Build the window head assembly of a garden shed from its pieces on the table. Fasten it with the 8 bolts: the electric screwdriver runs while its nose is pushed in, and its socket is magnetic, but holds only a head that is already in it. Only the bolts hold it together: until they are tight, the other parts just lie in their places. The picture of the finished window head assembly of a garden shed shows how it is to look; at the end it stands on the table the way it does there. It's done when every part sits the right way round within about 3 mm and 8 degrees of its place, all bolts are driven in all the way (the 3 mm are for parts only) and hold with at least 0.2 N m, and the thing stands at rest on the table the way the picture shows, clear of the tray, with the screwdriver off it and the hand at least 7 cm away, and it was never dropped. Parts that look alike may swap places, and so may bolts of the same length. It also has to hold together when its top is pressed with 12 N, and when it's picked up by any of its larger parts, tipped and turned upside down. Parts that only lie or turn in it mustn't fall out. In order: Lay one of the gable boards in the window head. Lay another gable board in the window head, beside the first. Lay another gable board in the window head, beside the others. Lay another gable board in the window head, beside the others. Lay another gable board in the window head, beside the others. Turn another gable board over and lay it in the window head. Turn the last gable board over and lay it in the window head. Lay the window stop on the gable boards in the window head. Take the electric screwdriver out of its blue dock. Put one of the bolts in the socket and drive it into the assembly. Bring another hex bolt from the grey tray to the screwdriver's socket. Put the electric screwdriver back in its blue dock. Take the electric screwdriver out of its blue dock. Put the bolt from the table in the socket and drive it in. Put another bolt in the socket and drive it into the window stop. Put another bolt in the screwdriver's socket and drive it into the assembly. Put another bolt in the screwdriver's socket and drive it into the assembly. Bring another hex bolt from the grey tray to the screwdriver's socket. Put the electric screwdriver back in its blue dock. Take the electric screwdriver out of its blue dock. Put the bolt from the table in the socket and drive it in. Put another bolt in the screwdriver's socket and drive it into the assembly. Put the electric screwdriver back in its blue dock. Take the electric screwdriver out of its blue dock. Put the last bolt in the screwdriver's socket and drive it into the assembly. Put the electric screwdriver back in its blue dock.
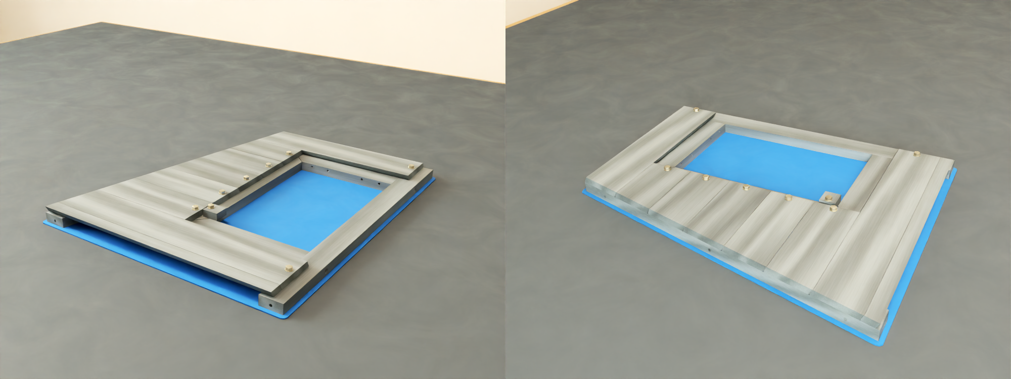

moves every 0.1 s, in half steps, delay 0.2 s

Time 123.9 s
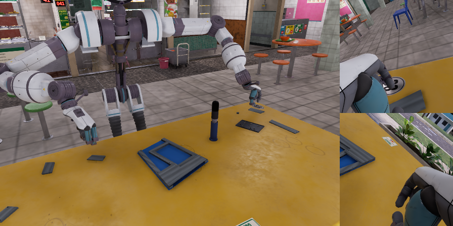C524 R412630468500600500571500430002t524542633i527575636m509555593e290573536 L651659634514599491431503428027t524475633i525409635m508446593e584533697

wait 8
L500502500
L501510498
L501520498
L503534499500502500500
L504542500
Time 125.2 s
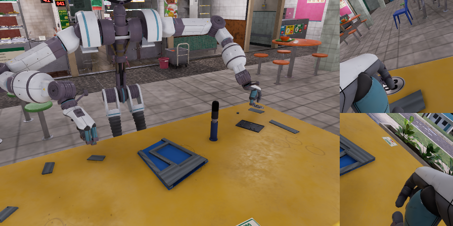C524 R412630468500600500571500430002t524542633i527575636m509555593e290573536 L651661634513599491431503428027t524475633i525409635m508446593e584534696

L503542499
L501534498
L500522500
L498512499
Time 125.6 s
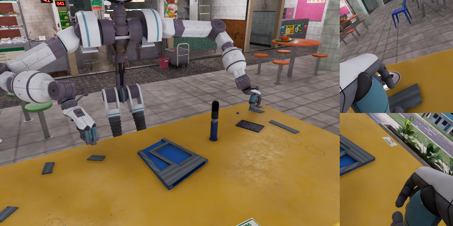C524 R412630468500600500571500430002t524542633i527575636m509555593e290573536 L652669634513599491430503429027t524475633i525409635m508446593e585541694

L500504500
hold
hold
hold
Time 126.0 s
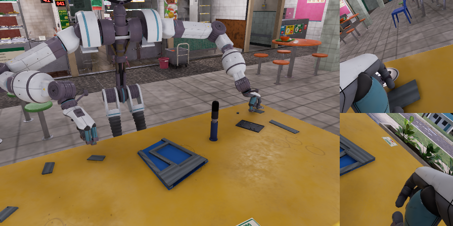C524 R412630468500600500571500430002t524542633i527575636m509555593e290573536 L651672634513599491430503429027t524475633i525409635m508446593e585542694

hold
L500502500
L502506501
L502512501
L500512500
L498510499
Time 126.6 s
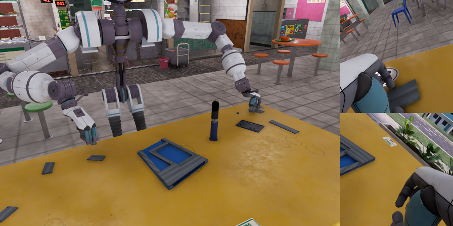C524 R412630468500600500571500430002t524542633i527575636m509555593e290573536 L652673634513599491430503429027t524475633i525409635m508446593e585543694

L498510499t500500501
L500508500
hold
hold
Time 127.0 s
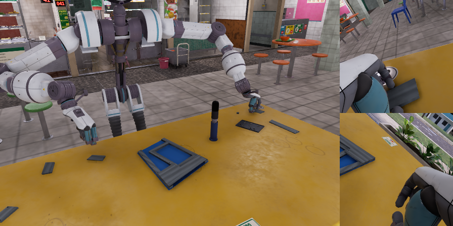C524 R412630468500600500571500430002t524542633i527575636m509555593e290573536 L652673634513599490430502429026t524474633i525409635m508446593e585543693

L500506500
Lt500497501i501503500
Lt500499500i500502499m500500499
Lt500496500i500504499m500500497
Lt501493499i501506498m500501496
Li501506499m500500496
Lt501493499i501505499m500500496
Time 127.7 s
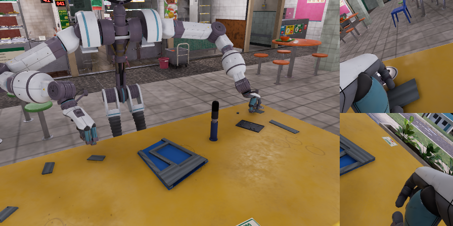C524 R412630468500600500571500430002t524542633i527575636m509555593e290573536 L651673634513599490430502429023t524473632i525413634m508446591e585543693

Lt500492499m500500496
Li500505499m500500496
L499508502m500500496
Lt500492498m500500496
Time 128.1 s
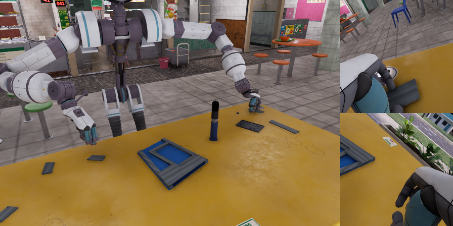C524 R412630468500600500571500430002t524542633i527575636m509555593e290573536 L652673634513599490430503429021t524472633i526414634m508446586e585543693

L501508503i501505499m500500496
Lm500500497
Lm500499497
hold
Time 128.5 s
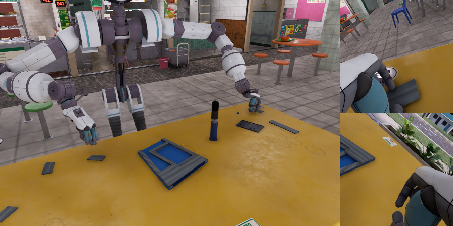C524 R412630468500600500571500430002t524542633i527575636m509555593e290573536 L652673634514599491430503429020t524471633i525415634m509446581e585543693

Lm500498498
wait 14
Li500505500
hold
hold
hold
hold
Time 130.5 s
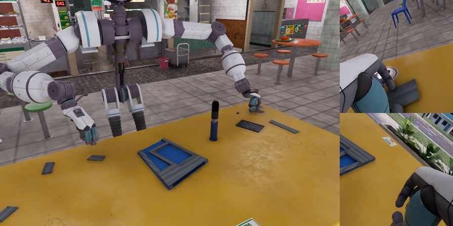C524 R412630468500600500571500430002t524542633i527575636m509555593e290573536 L652673634514599491430503429021t524471633i525415634m509444578e585543693

hold
hold
Lt501493497
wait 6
Lt500493497
hold
hold
hold
hold
L499504502
L499498502
L499482502
L500460496499502502500i501506498
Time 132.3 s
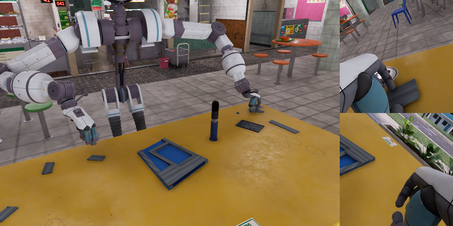C524 R412630468500600500571500430002t524542633i527575636m509555593e290573536 L651673634514599491430503429020t525470633i525414635m509444578e585543694

L497448465500506500500
L490448431501512498500
L487456410501518498500
L485462405501520498500
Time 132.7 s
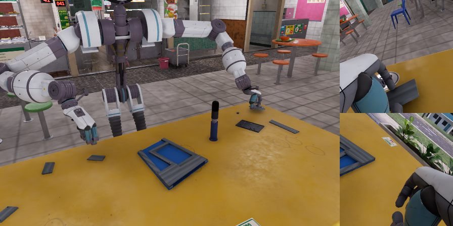C524 R412630468500600500571500430002t524542633i527575636m509555593e290573536 L651664629514599490428503431020t525469632i525413636m509444578e585539694

L482464403499520497500
L479464404499520497500t500495499
L475468404499520497500
L473472408499518497500
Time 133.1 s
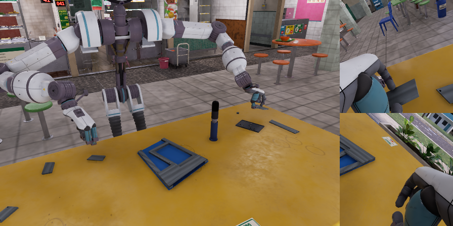C524 R412630468499600500571500430002t524542633i527575636m509555593e290573536 L647655608514598489418505442020t525469632i525413636m509444578e586544691

L471472407499518497500
L469470406498518499500
L469470406499516497500
L466472409499516497500e504532458
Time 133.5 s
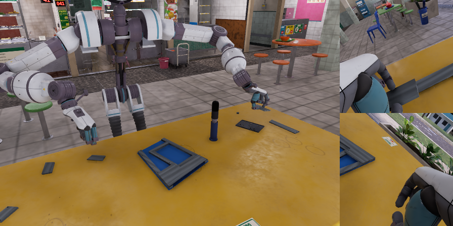C524 R412630468499600500571500430002t524542633i527575636m509555593e290573536 L641648588513598487411506454020t525469633i525414636m509444578e587552684

L462472407499518497500i501507497
L458472407499518497500
L452476409499516497500
L450474410499516497500i501506497
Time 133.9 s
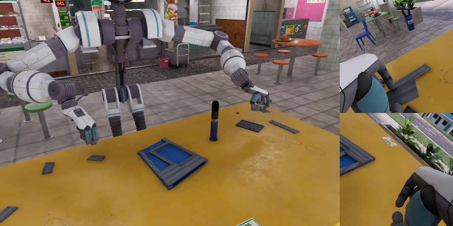C524 R412630468499600500571500430002t524542633i527575636m509555593e290573536 L634642567513598485406507466020t525469633i525414636m509444578e587559675

L448476414501518498500
L445480414499518497500e500528445
L441482415499516497500
L435480416498518499500
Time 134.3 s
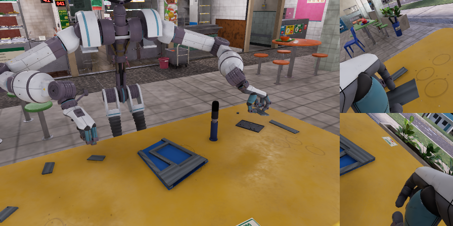C524 R412630468499600500571500430002t524542633i527575636m509555593e290573536 L622636548513598483403509478020t525469633i525414635m509444578e587567663

L431478421498518499500
L429482425499518497500e493522444
L427490430499518497500
L428494433499518497500
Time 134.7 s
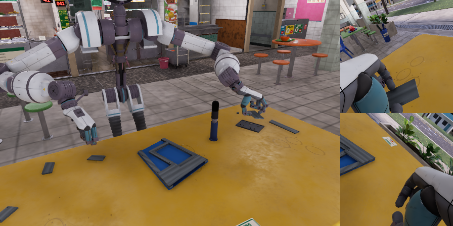C524 R412630468499600500571500430002t524542633i527575636m509555593e290573536 L608632530512597481401510491020t525469633i525414635m509444578e586573651

L422498436499518497500e487522448
L416496438499518497500t499495499
L414498444499518497500
L412502447499518497500e482524449
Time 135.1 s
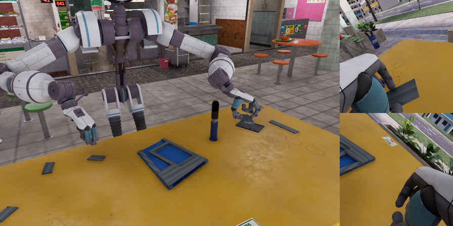C524 R412630468499600500571500430002t524542633i527575636m509555593e290573536 L589630513511597479401513506020t525469633i525414635m509444578e583578639

L409504448498518499500t500495498
L408504450498518499500e480520449
L406512456501518498500
L407512458499518497500
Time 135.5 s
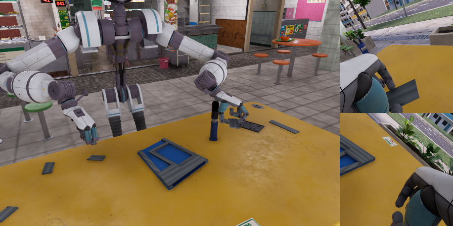C524 R412630468499600500571500430002t524542633i527575636m509555593e290573536 L572631503510597477403514518020t524470633i525414635m509444578e579583628

L404518464499518497500e475524455
L405520466499518497500
L405522466499520497500
L405528466498520499500e469524457
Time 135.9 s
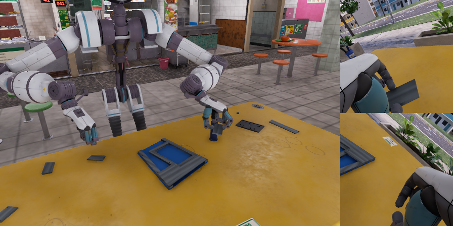C524 R412630468499600500571500430002t524542633i527575636m509555593e290573536 L549634494509597476407517532020t524470633i525414635m509444578e573589618

L406532469499518497500
L405532471499518497500
L405534473499520497500e463524461
L405538475499520497500
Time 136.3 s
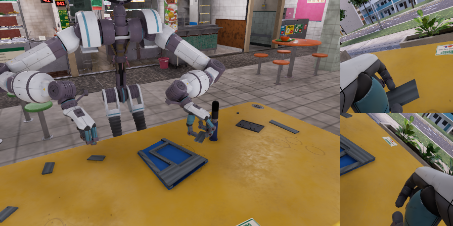C524 R412630468499600500571500430002t524542633i527575636m509555593e290573536 L530640487508596475412519544020t524470633i525414635m509444578e565595609

L408540479499522497500
L409546482499522497500e465524470
L413546479499524497500
L415550478499524497500
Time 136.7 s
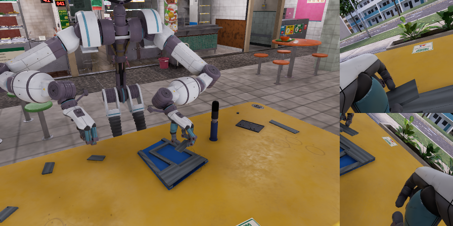C524 R412630468499600500571500430002t524542633i527575636m509555593e290573536 L510649482506596474420521557020t524470633i525414635m509444578e557600601

L426556483498520499500e466522479
L443558489498516499500
L470548493
L492538498i501507498
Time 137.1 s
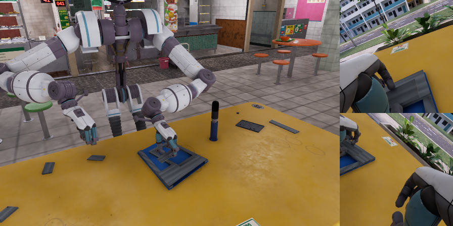C524 R412630468499600500571500430002t524542633i527575636m509555593e290573536 L493660478504596472431523568020t524470633i525414635m509444578e550605596

L502524501
L502514501
L500506500
hold
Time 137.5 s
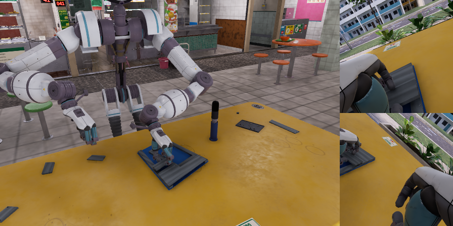C524 R412630468500600500571500430002t524542633i527575636m509555593e290573536 L490667477504596472432523570020t524470633i525414635m509444578e548607597

hold
hold
hold
hold
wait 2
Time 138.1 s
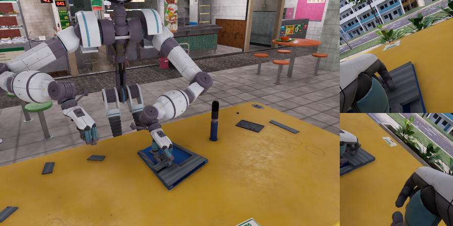C524 R412630468500600500571500430002t524542633i527575636m509555593e290573536 L490668477503596472432523570020t524470633i525414635m509444578e548608597

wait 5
L503500499i501507497
L505504498502500501500
L505506498e504494497
L503506499
L503506499
hold
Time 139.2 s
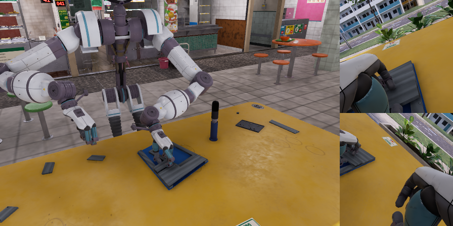C524 R412630468500600500571500430002t524542633i527575636m509555593e290573536 L491669477503596473432522570020t524470633i525414635m509444578e548607596

L500502500
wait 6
Lt500496499i501506498
Lt500498500i501502499
Lt500501500i500499500
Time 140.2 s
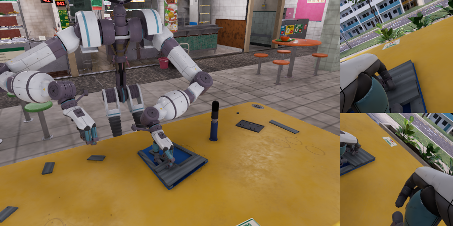C524 R412630468500600500571500430002t524542633i527575636m509555593e290573536 L491669477503596473432522570020t524470633i525414635m509444578e548607597

hold
Lt500501500
Lt500502500i499498500
Lt500503500i499497500
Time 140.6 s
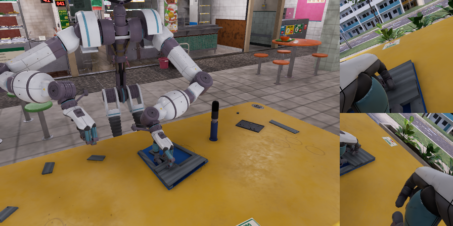C524 R412630468500600500571500430002t524542633i527575636m509555593e290573536 L491669477503596473432522570022t524471633i525413635m509444578e548607597

Lt500504500i499496500
Lm500501505
Li500498500m500501507
Lm500500507
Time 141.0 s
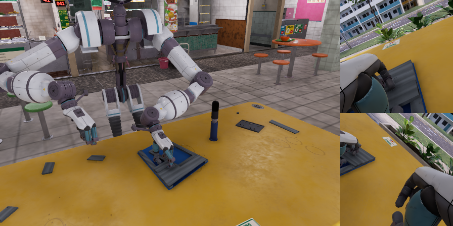C524 R412630468500600500571500430002t524542633i527575636m509555593e290573536 L491669477503596473432522570027t524475633i525409635m509445581e548607597

L501496498508498506500m500500508
L504490495517498510500m500500507
L505486494523498513500m500501506
L503490495524498514500t500499500i500501500e501480474
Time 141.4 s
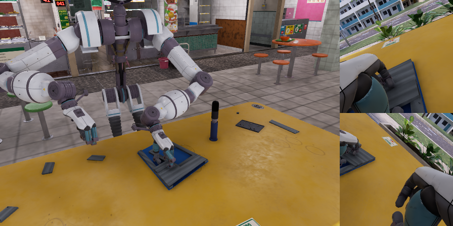C524 R412630468500600500571500430002t524542633i527575636m509555593e290573536 L492668476499598481431513571028t524475633i525408635m508445590e548606595

L502494496517500510500t500495500i500505500
L504496497507500503500t500496500i500504499
Lt501490498i502510497m500500497
Lt501484495i502515494m500501496
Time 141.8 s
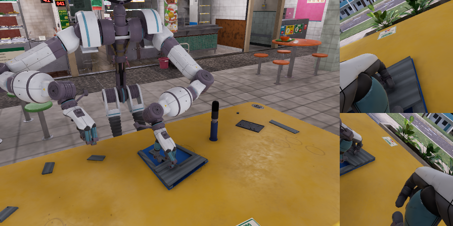C524 R412630468500600500571500430002t524542633i527575636m509555593e290573536 L492667476493599491430502571022t524472633i525412635m508446592e548603592

Lt501487496i502512496
Lt501488496i502511496m500500496
Lt501489497i502510497m500500496
L502500501i501508498m500500496
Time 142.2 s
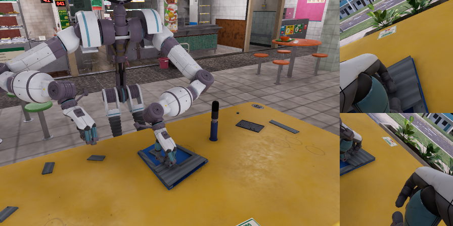C524 R412630468500600500571500430002t524542633i527575636m509555593e290573536 L492667476493599491430502571000t525456629i527426630m509446588e548603592

Lt500495499i500505500m500500496
L500500500t500498501i500502502m500500496
Lt498509506i498493506m500500507
L500504500i498492506m500500508
